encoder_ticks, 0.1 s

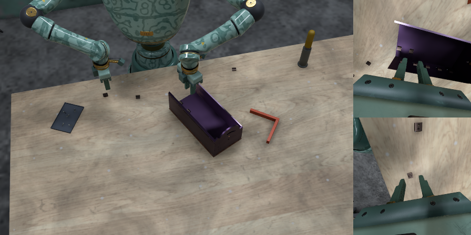R joints 89 40 -115 118 -133 78 -48, 371 -166 92, 0 1 -100, 94 33 1, 36. L joints 98 45 -110 108 109 -85 39, 449 208 164, 1 0 -100, 77 64 1, 27. Torso joints 349. Base. Camera 1641 264 1621, -58 -6 -81, -6 100 -3
3062,2505,735,3388,539,2939,1498,36,3160,2555,799,3279,3292,1078,2490,27,349,0,0,2048

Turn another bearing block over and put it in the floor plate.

3027,2511,716,3377,501,2916,1516,36,3171,2554,801,3280,3309,1067,2492,27,349,0,0,2048
